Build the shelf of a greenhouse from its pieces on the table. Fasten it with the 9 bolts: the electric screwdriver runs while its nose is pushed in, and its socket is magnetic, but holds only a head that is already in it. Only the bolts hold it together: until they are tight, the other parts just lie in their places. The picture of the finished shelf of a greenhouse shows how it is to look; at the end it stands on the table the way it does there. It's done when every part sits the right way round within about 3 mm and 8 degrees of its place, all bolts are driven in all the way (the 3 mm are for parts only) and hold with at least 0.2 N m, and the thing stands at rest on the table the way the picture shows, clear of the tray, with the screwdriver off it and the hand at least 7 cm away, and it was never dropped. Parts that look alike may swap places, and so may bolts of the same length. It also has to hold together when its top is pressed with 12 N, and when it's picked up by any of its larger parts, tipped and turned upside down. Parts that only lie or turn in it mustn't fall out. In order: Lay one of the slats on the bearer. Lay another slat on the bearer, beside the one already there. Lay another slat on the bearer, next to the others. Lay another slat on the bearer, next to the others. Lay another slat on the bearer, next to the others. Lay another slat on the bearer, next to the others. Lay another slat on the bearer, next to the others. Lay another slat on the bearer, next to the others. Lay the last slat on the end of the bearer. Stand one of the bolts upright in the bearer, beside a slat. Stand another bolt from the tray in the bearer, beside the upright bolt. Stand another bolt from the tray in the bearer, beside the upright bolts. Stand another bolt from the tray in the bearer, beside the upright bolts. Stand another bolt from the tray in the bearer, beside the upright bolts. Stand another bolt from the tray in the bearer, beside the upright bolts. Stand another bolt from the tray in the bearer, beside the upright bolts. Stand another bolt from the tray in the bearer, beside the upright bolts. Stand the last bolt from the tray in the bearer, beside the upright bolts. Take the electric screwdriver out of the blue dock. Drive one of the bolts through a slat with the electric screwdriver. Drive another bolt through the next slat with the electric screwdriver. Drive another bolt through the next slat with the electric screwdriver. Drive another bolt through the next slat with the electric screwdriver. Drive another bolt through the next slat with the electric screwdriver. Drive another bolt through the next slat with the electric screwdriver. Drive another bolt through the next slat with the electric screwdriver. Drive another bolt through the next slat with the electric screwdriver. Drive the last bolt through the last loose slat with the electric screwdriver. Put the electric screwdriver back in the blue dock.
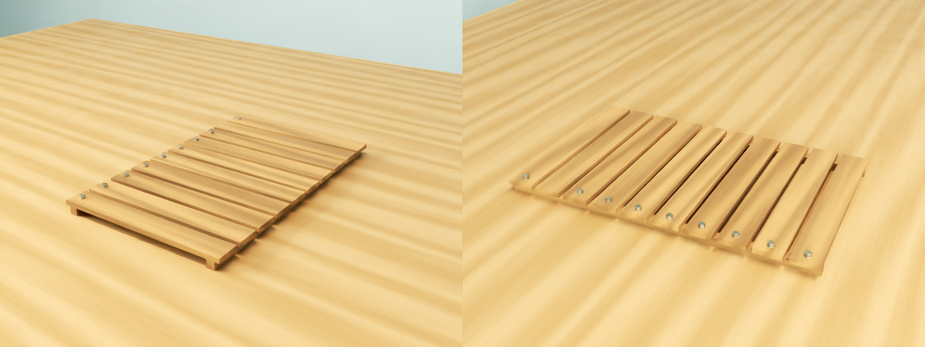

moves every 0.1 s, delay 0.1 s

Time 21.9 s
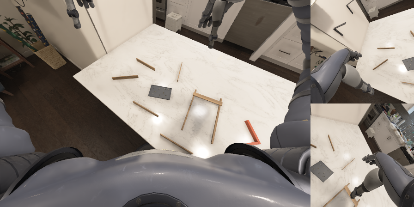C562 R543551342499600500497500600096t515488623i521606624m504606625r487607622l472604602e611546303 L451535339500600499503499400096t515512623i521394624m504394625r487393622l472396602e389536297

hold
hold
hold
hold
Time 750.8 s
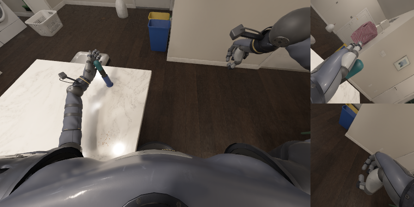C562 R580583342501600500518500598007t518532606i518562608m506544574r490541566l479539560e635555266 L427605370592488538539509409030t555396575i527357597m504347602r482355598l460377585e410623252

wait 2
Lt501500500i500507506m500503503
Lt504502501i498527515m500519513r501509507l500502503
Lt507505503i497549512m500545517r503531516l502516511
Lt507505503i497549501m500555508r504549511l505534512
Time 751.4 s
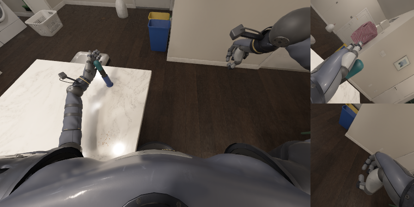C562 R580583342501600500518500598007t518532606i518562608m506544574r490541566l479539560e635555266 L427605370592488538539509409015t558397575i525376610m505360612r483361603l460379587e410623252

Lt503505504i499531495m500542497r503550500l507545504
Lt503504503m500522494r501531495l505533497
Lt502502501i500505497m500509497
Lt502502500m500505497r500506497l501506498
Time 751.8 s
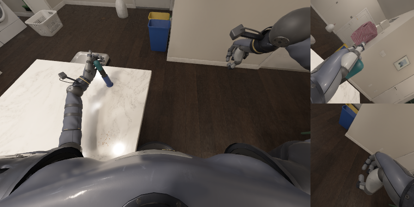C562 R580583342501600500518500598007t518532606i518562608m506544574r490541566l479539560e635555266 L427605370592488538539509409000t563403580i523417607m505412614r486417608l468426594e410623252

Ll500504497
L501500498
L502500496
L503500493
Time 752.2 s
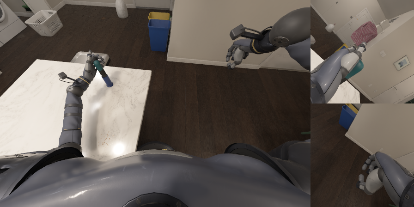C562 R580583342501600500518500598007t518532606i518562608m506544574r490541566l479539560e635555266 L427605369592488538539509409000t564405579i523419605m505416611r486421605l468432591e410624251

L504500491
L504501492
L503501494
L502501496
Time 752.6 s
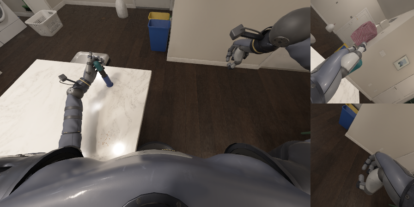C562 R580583342501600500518500598007t518532606i518562608m506544574r490541566l479539560e635555267 L429605367592488538539509409000t564405579i523419605m505416611r486421605l468431591e410624249

hold
L500500499
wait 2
Li499513493m500515492r501514493
hold
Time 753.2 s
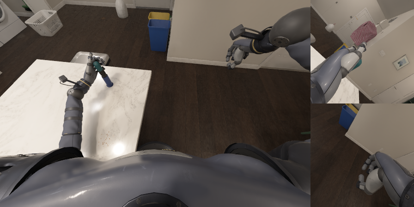C562 R580583342501600500518500598007t518532606i518562608m506544574r490541566l479539560e635555266 L429605366592488538539509409000t564405579i523420605m505416611r486422605l468431591e411624248

Li500517487m500518486r501517487l501504497
Lt499499500i500503498m500503498r500503498l501505496
Lt497498500i500503497m500503497r500503497l501505496
L499500499500500500500t496498500i500503497m500504497r500503497l500504498
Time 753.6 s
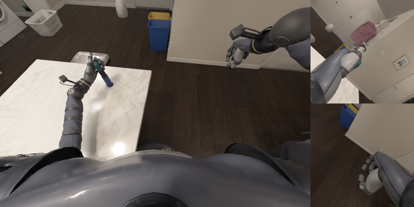C562 R580583342501600500518500598007t518532606i518562608m506544574r490541566l479539560e635555266 L430605366592488538539510408000t564405579i523435595m505434599r487439594l469434589e411624248

Lt495498499m500505496r500504496l500504498
Lt495498499i500504496m500504496r500504496l500504498
Lt496498499i499504496m500504496r500503496l501504498
Lt496498499
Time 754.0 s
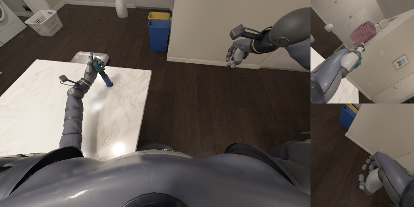C562 R580583342501600500518500598007t518532606i518562608m506544574r490541566l479539560e635555266 L430605366592487537539510408000t559402579i523437593m505438596r487442591l469436587e411624248

Li500503497m500503497r501502497
L498501498i500503497m500503497
Lm500502497r500502497
Lt499500500i500502497m500502497l500502499
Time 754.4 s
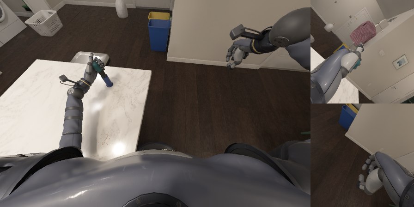C562 R580583342501600500518500598007t518532606i518562608m506544574r490541566l479539560e635555266 L430605366592488537539510408000t555400578i522441589m505442592r488444588l470438586e411624248

Li500502497m500502497r500502497
Lt501501500i500502497m501502497
Lt504502501i500502497m500502497l500502499
Lt507503502i500502497m500502497r500502497
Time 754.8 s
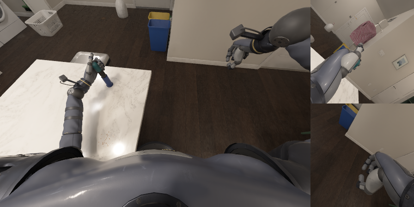C562 R580583342501600500518500598007t518532606i518562608m506544574r490541566l479539560e635555266 L430605366592488537539510408000t555401578i522442587m505445588r488446586l470440585e411624248

Lt508503502m500502497
L499501500i501502497m500502497l500502499
L500501502m500502497r500502497
L500502503i500502497m500502497
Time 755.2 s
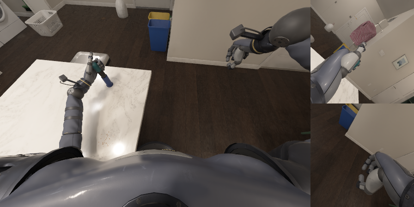C562 R580583342501600500518500598007t518532606i518562608m506544574r490541566l479539560e635555266 L430605366592488537539510408000t564404580i522443586m505446586r488447585l470441585e410624248

L500501503m500502497l500501499
L499501502i499502497m500502496r500502497l500501499
L499500502l500501499
L499500502l500501499
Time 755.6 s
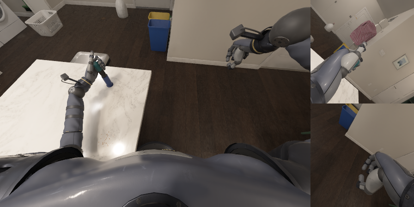C562 R580583342501600500518500598007t518532606i518562608m506544574r490541566l479539560e635555266 L431605368592488537538510408000t566405580i523444585m505448584r488448583l470443584e411624250

L499500503i500502497m500502496r500502497l500501499
L500500503l500501499
L501500503
L501500503i500502497r500501497l500501499
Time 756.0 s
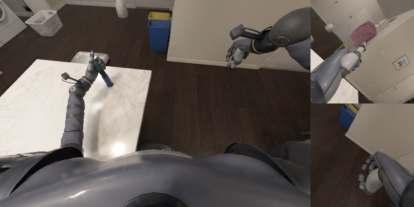C562 R580583342501600500518500598007t518532606i518562608m506544574r490541566l479539560e635555267 L431605369592488538539510408000t566405580i522445584m505449583r488450582l470444582e411624251

L501499502m500501496r500501497
Lr500501497
L501500501i500502497m500501496r500501497l501501499
Lm500501496r500501497
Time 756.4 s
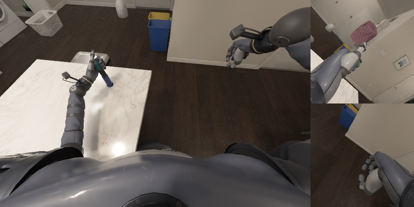C562 R580583342501600500518500598007t518532606i518562608m506544574r490541566l479539560e635555266 L431605370592488538539509409000t566405580i522446584m505450583r488452581l470445581e411624252

Lr500501497l500501499
Lm500501496r500501497l500501499
Li500502497l500501499
Li500501498m500501498r500501498l500501499
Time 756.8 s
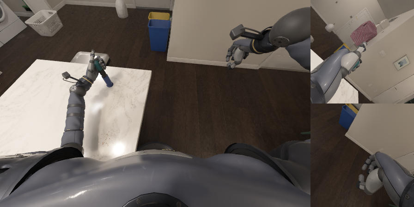C562 R580583342501600500518499598007t518532606i518562608m506544574r490541566l479539560e635555267 L431605370592488538539509409000t566405580i522447584m505451582r488452581l470446580e411624252

Lt496501503i500502496
Lt493512513i500507490m500503494r500502496l500501498
Lt483522519i499510484m500508489r501507489l503509494
Lt474525520i499509485m500508488r501508485l505514484
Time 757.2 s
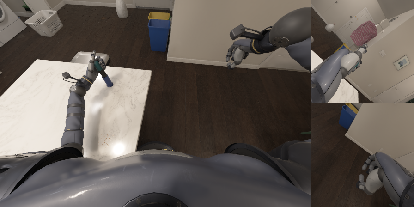C562 R580583342501600500518500598007t518532606i518562608m506544574r490541566l479539560e635555267 L431605370592488538539509409000t561412589i522451581m505453580r488454579l470448579e411624252

L500500500t478516509m500504486r501506482l506513480
Lt484509503r501503486l505508479
Lt491504500i500499488m500498490r501500488l504504482
Lt494503500i500497487m500497489r501499488l503501482
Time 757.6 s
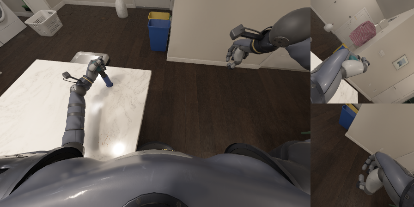C562 R580583342501600500518500598007t518532606i518562608m506544574r490541566l479539560e635555266 L432604370592487537539511408000t536433602i521461574m505463573r490465571l475462571e412624252

Lt497502499i500495489m500496490r501498487l503500482
Lt498501498i500494488m500495489r501497486l503499481
Lt498500498i500494487m501494489r501496485l504498480
Lt499500499i500493486m500493488r500495485l503497479
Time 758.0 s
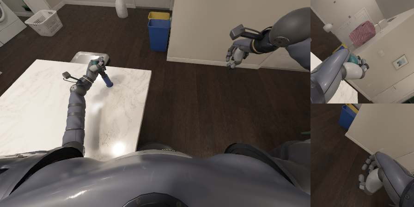C562 R580583342501600500518500598007t518532606i518562608m506544574r490541566l479539560e635555266 L432604370592487537538511408000t534437601i521462572m506464571r490466569l476465569e412624253

Lt499500499m500493487r500494483l503496478
Li499492485m500492487r500493483l503495478
Lt499496497m500491486l503495477
Li499491485r500493483
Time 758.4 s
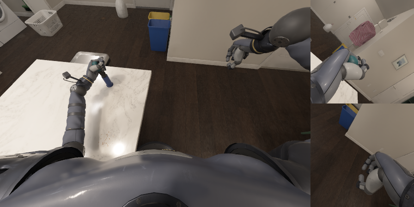C562 R580583342501600500518500598007t518532606i518562608m506544574r490541566l479539560e635555266 L432604370592487537538511408000t534438601i520462571m506464570r491467568l477466568e412624253

Lt500495497r500493482l501492476
Lt500495498i499491484l501492478
Lt500497500m500491486l501492477
Li499492484r500492482l501491478
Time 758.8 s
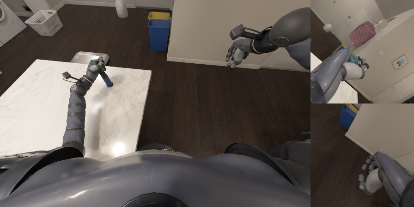C562 R580583342501600500518500598007t518532606i518562608m506544574r490541566l479539560e635555266 L432604370592487537538511408000t535438602i520463571m506465570r491467568l478468567e412624253

Lt500497500l501491477
Lt500496500r500493481l501491478
Ll501491477
Lt499495499m499491486l501491478
Lt499494497i499491484r500492480l501491477
Lt499493496l501491478
Lt499492495l501491477
Lt499492495
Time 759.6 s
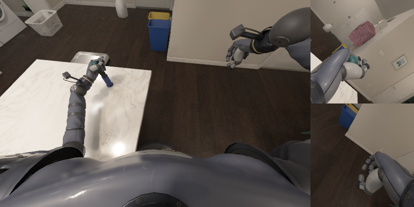C562 R580583342501600500518500598007t518532606i518562608m506544574r490541566l479539560e635555266 L432604370592487537538511408000t536437604i520463571m505465570r491468567l478468567e412624253

Lt499491495i499492483r500492480
Lt499491494l501491478
Lr500492479
Lt498491493
Lt498490493
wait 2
L498500498
L498499498
L498495499t498490494l500491479
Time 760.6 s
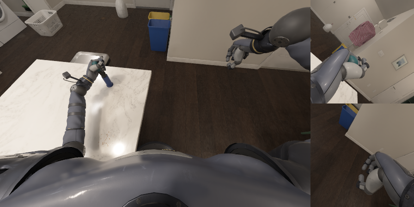C562 R580583342501600500518500598007t518532606i518562608m506544574r490541566l479539560e635555266 L432604370592487537538511408000t536436602i520463570m505465570r491468567l478468566e412624253

L499491500t498493495l500491479
L499485501t498493496
L500481501
L500475501
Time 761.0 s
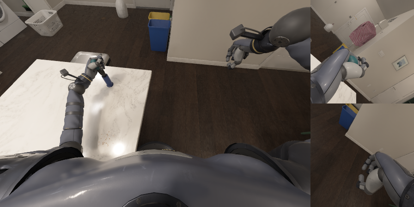C562 R580583342501600500518500598007t518532606i518562608m506544574r490541566l479539560e636555266 L432600371592487538539510408000t536434601i520463570m505466569r491469566l478469566e410623253

L499469500r501491480l500491479e478488500
L500463499t497493496
L501460499500500501500
L505461499500502501500t497494495r500491480
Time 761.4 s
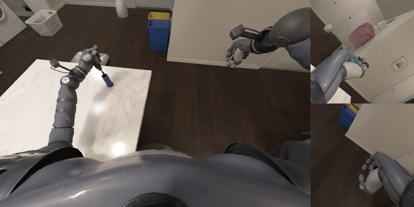C562 R580583342501600500518500598007t518532606i518562608m506544574r490541566l479539560e636555266 L432587371592487538539509408000t536434602i520463570m505466569r491469566l478469566e403619254

L510465498500506501500
L518474495500511502500
L526484491500516502500t498494496
L534493488500521503500i500491484
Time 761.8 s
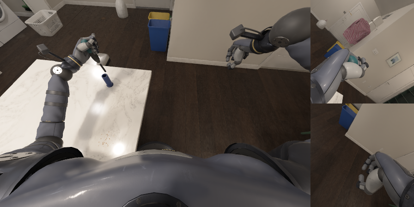C562 R580583342501600500518500598007t518532606i518562608m506544574r490541566l479539560e635555266 L438574369596489527528510405000t535434601i519464570m505466569r491469566l478469566e395613258

L539498487500525503500
L540501488500525503500t498495497
L539502488501524502500m500489487
L534501489501521502500
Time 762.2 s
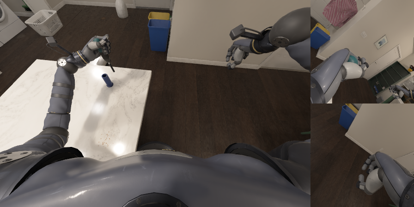C562 R580583342501600500518500598007t518532606i518562608m506544574r490541566l479539560e635555266 L456574362599492489489511401000t535434601i520464570m506466569r491469566l478469566e400611269

L528500490501518502500e508494520
L520500493501512502500
L513500495500507502500t499495498m499489488
L506499498500504501500
